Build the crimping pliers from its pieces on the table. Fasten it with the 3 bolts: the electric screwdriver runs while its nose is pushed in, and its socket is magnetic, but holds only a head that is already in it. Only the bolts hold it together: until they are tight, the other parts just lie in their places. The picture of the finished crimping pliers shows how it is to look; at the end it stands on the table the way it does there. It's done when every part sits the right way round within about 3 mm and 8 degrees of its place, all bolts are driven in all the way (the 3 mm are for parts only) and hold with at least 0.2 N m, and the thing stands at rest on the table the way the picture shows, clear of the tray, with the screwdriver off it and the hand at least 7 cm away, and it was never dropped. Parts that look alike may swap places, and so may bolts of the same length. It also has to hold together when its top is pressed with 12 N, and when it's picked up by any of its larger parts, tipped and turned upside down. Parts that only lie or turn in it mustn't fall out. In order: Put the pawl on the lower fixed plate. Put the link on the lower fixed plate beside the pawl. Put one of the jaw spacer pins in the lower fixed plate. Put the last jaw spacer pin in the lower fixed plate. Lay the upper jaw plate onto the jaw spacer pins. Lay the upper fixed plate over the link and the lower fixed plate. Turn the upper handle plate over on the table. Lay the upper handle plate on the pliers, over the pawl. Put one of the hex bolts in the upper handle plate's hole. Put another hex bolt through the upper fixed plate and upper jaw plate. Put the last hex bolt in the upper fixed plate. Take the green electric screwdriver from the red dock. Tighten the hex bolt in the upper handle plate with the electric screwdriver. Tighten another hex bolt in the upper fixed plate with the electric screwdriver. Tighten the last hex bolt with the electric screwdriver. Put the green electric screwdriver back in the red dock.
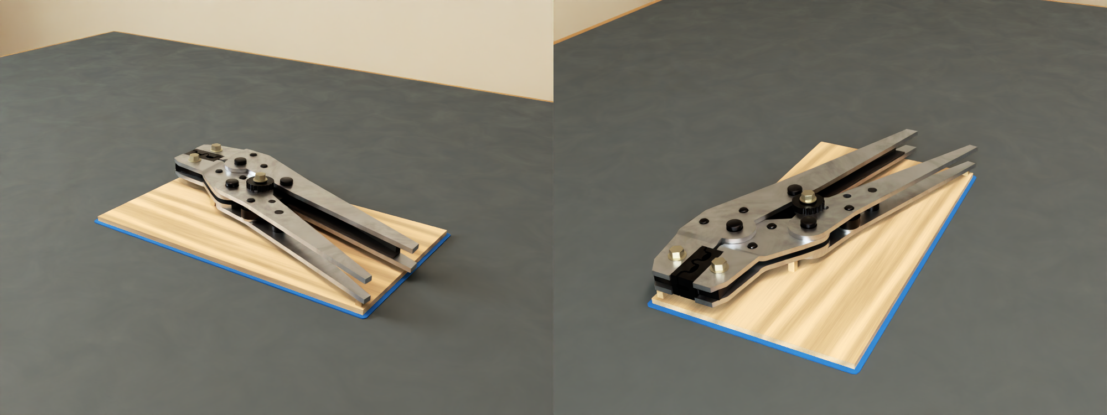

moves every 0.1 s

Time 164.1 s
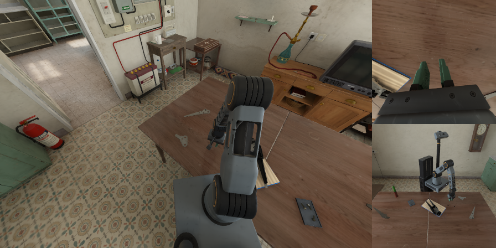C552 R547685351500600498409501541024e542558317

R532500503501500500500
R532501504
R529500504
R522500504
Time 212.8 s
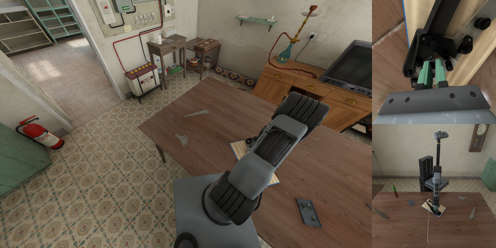C552 R609690341502600501414502450011e579568309

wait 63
R500499500
R499497500
R499493500
R500488500
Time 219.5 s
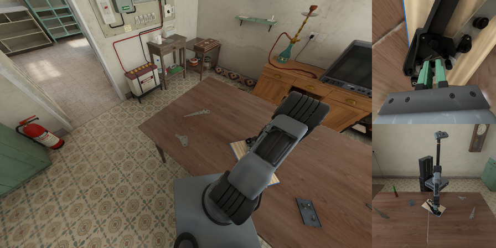C552 R609689341502600501414502450011e578567308

R498483501
R494478502
R487476504500498500528
R479478505500497500500
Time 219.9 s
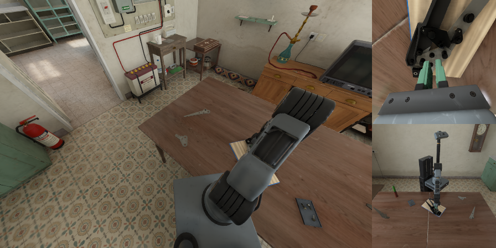C552 R607680342502600501414503449011e574561305

R469484507499497501500
R459491509499496501500
R453497511500495500500
R450499512500495500500
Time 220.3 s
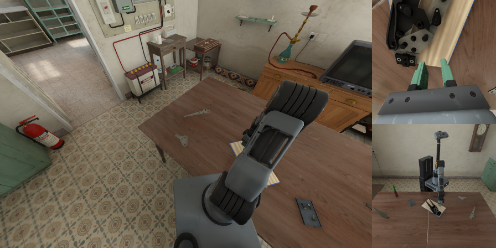C552 R591676345502600500417502444034e564556306

R449499512500494501500
R449500512500494501500
R448501512500495501500
R447501512499495501500
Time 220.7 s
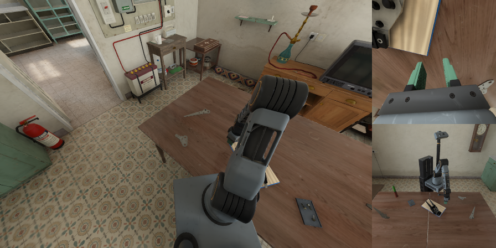C552 R570676350502600500422502438039e554554309

R447501513500494501500
R448500514500494501500
R449499514500495501500
R450500514500495500500
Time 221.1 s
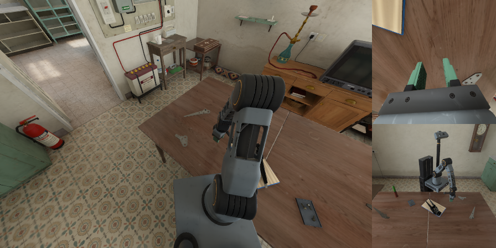C552 R548676356502600500427501432039e542554312

R449501513500494500500
R448501513500494501500
R447501512499494501500
R447502513500495501500
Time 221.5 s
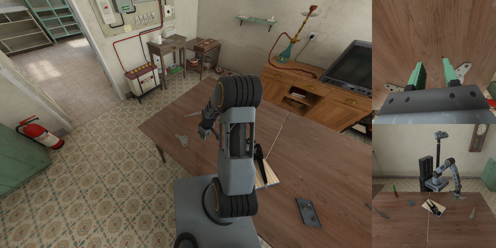C552 R527676361502600500433501426039e531556314

R447502513500495501500
R447501513500494501500
R448501513499494501500
R449502514500494501500
